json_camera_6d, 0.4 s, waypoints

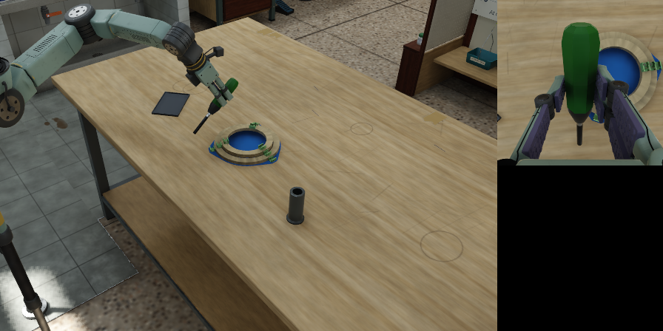R -84 -216 1507, 42 50 76, 55 52 -65, 33. Base. Camera 927, 0 -78 -62
{"arm": {"position": [-0.084, -0.216, 1.507], "rotation": [0.718, -0.694, 0.056, 0.553, 0.519, -0.652], "gripper": 0.033}, "base": [0.000, 0.000, 0.000]}

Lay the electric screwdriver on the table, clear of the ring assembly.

{"arm": {"position": [-0.145, -0.194, 1.559], "rotation": [0.919, -0.346, 0.188, 0.367, 0.580, -0.727], "gripper": 0.020}, "base": [0.000, 0.000, 0.000]}
